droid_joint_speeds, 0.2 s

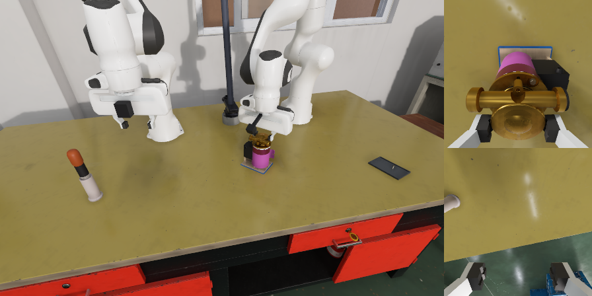R joints -131 24 132 142 -21 56 31, 499 -369 290, 0 0 -100, 26 96 0, 64. L joints 70 7 -26 143 7 29 -189, 405 35 143, 1 -2 -100, -73 -69 0, 49. Camera 1067 -222 563, -82 12 -56, 18 98 -4

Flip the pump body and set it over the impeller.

[0.00, 0.00, 0.00, 0.00, 0.00, 0.00, 0.00, 0.19, -0.02, 0.06, 0.02, -0.10, 0.03, 0.15, -0.06, 0.48]
